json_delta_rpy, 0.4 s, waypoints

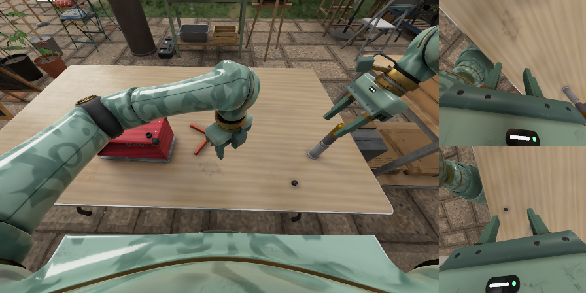R 420 -325 274, -6 38 -92, 100 -2 -7, 60. L 370 -23 217, 0 0 -100, 63 -78 0, 46. Base. Head 0 57. Camera 141 -1 588, 54 0 -84, 0 -100 0

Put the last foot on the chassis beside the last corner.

{"right": {"position": {"x": -0.3, "y": 0.4, "z": 0.3}}, "left": {"position": {"x": -0.3, "y": 0.4, "z": 0.1}}, "base": {"forward": -9.4, "left": -91.8, "turn_left": 0.2}}
